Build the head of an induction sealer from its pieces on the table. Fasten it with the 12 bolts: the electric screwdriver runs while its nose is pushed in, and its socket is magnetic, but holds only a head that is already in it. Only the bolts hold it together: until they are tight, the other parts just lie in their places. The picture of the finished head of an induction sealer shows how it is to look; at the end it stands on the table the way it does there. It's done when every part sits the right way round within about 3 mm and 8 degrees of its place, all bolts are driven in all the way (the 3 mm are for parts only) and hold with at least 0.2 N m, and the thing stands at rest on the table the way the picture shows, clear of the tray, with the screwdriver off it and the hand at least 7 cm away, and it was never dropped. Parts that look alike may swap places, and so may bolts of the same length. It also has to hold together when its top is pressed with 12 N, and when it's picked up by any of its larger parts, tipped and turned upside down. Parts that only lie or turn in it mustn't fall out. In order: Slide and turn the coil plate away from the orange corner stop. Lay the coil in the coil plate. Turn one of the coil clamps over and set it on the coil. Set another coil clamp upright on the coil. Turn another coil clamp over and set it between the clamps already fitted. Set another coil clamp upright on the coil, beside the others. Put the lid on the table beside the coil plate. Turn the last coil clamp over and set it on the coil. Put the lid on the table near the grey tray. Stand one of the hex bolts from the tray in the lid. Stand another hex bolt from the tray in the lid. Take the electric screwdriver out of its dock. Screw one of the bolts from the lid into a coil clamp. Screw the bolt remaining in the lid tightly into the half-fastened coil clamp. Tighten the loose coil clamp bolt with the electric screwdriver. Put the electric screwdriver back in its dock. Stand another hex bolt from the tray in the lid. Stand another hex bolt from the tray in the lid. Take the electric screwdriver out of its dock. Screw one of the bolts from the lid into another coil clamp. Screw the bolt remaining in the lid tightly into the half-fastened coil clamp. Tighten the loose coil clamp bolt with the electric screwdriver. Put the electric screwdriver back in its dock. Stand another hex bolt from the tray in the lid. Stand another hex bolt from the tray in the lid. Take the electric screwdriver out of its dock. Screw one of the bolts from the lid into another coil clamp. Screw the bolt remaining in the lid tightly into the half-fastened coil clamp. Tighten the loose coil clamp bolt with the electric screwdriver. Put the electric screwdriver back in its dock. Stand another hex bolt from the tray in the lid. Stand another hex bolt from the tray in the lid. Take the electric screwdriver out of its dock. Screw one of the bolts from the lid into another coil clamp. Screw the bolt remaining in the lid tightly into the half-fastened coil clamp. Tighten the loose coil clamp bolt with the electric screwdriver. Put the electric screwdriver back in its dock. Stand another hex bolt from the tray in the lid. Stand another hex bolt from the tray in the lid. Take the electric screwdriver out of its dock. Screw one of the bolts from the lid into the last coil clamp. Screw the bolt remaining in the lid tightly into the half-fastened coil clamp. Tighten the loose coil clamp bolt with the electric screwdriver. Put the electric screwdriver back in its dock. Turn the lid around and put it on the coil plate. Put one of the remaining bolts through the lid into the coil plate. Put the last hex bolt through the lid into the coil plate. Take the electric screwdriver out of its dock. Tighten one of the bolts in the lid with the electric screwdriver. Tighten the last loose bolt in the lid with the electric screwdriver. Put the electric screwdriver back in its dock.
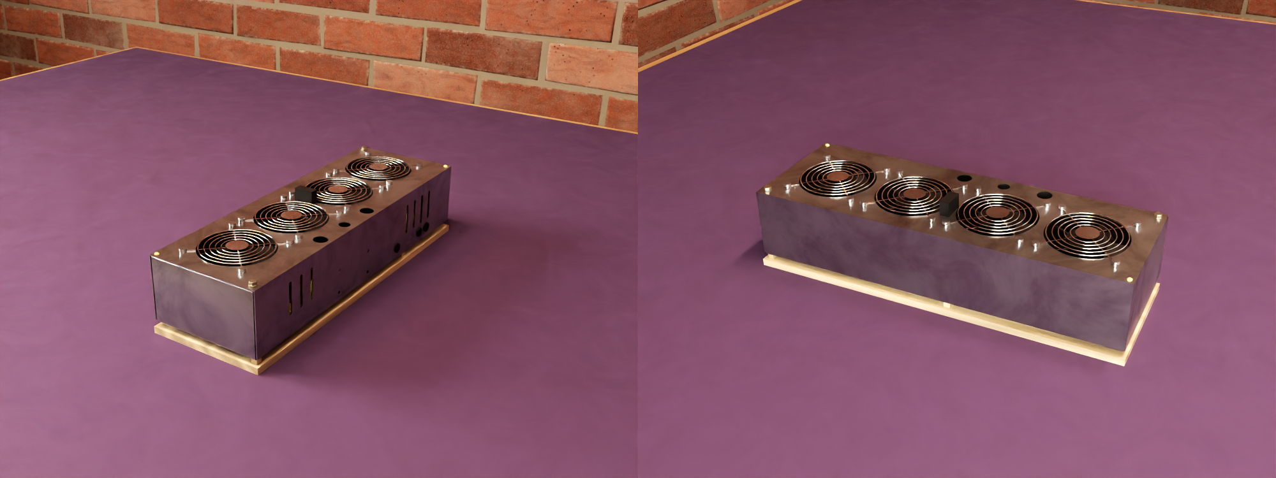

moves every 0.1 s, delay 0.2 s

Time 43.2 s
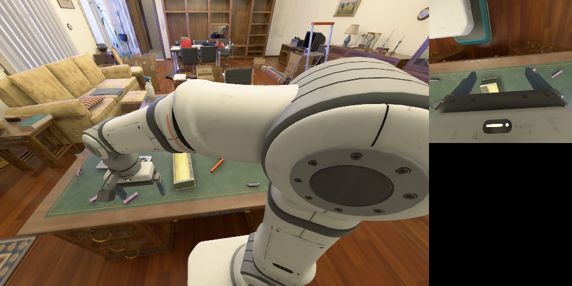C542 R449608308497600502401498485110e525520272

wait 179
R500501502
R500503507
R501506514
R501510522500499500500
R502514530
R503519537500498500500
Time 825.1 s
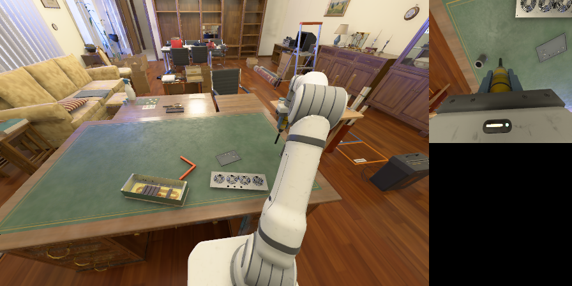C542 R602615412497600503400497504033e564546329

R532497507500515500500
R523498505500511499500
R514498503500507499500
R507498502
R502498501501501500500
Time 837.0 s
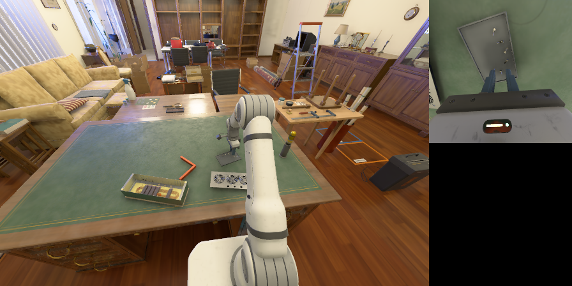C542 R532671415509600504472498596023e531555344

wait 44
R500500500500500500497
R500501500500499500500
R501502500500499500497
R501504501500498500497
R501505501500496500500
R500507500500496500497
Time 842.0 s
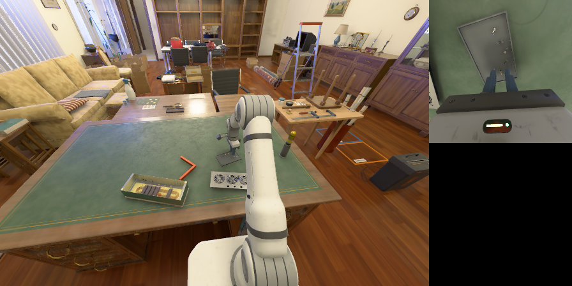C542 R532672415509600505471498596017e531556345

R500507499
R501508500500499500496
R501507500500499500500
R501505500
R500503500
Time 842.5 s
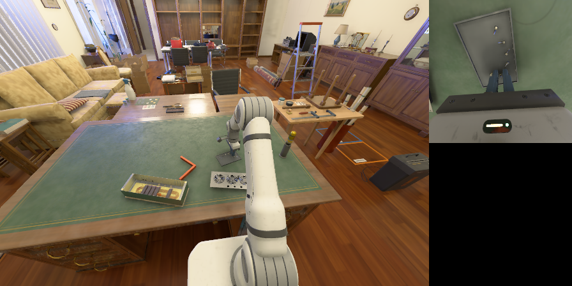C542 R533676415508600505466498594010e531558346

hold
hold
R500501499500500500497
hold
R500500500
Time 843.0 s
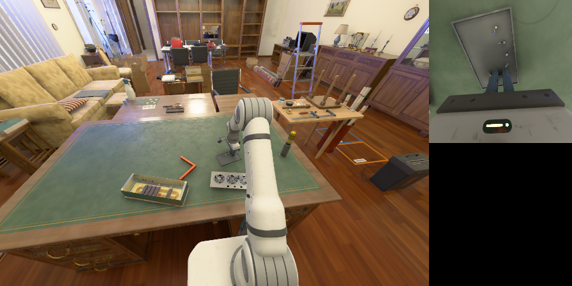C542 R533677415508600505466498594010e531559347

hold
hold
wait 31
R500499500
R500496500
R501491500
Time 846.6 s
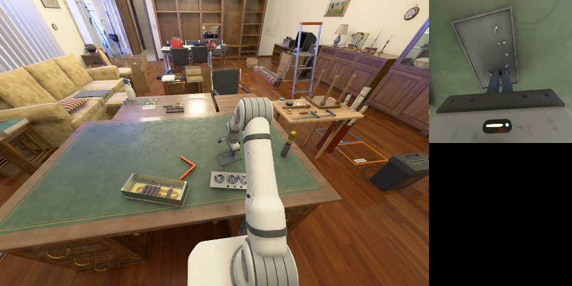C542 R533677415508600505466498594007e531558347

R503483498500500502500
R506475495499501505500
R512468490497501508500
R517463486497501511500
R522462482496502515500
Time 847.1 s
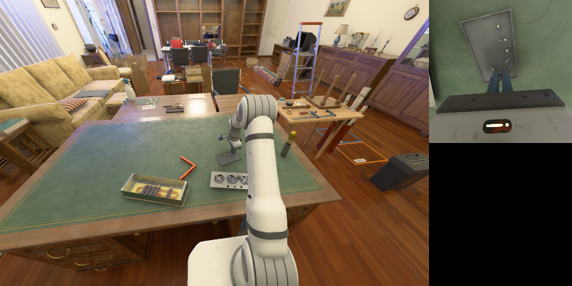C542 R535668414504600504467497594007e535552342

R526464479495502519500
R530471476494502522500
R532477473494502524500
R535484472493502526500
R537490472493502527500
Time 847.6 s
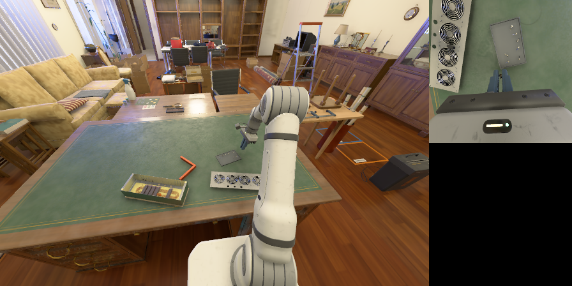C542 R547651404475597497471495596007e547545334

R538497472493502527500
R539501472493502526500
R538507473493501526500
R537514474493501525500
R534523475493501522500
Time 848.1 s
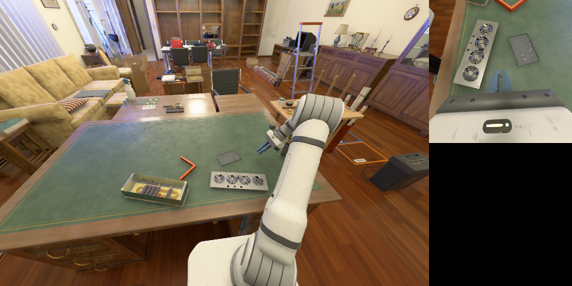C542 R570647388429570488478494597007e576556334

R530529477494501519500
R524530481496501516500
R519528486497500513500
R512521491497500508500
R507514495498500504500
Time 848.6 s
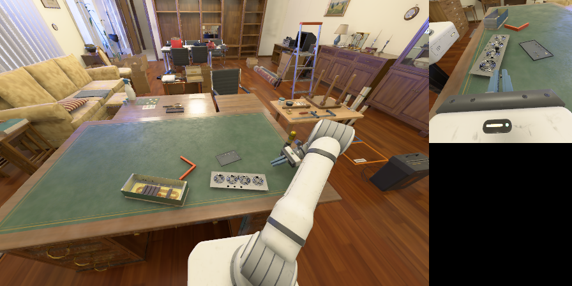C542 R587661376409538484481496598007e595580337

R503506497
hold
R499500500500500500500
R499500500
hold
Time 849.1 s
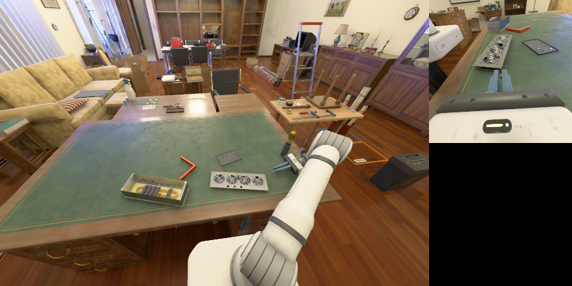C542 R590666375407532483481497598007e598584338

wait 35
R497500499
R493501498
R487502497
R481502495
R478503494
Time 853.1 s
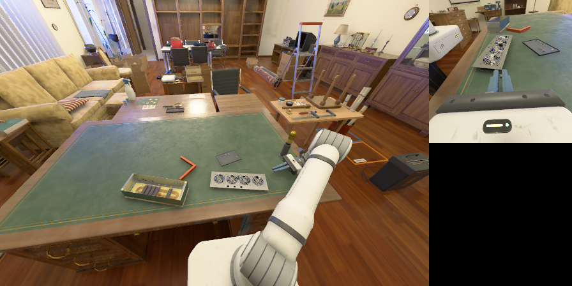C542 R586667374407532484481497598007e596583338

R478504494
R480504495
R484503496
R491502498
R496502499
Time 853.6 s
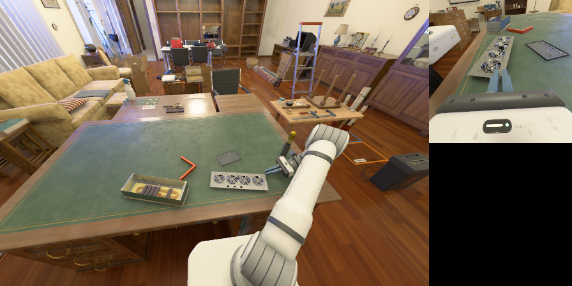C542 R576668371407532484482497598007e593579339

hold
R499500500
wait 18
R500501500
R500502500
R500502499
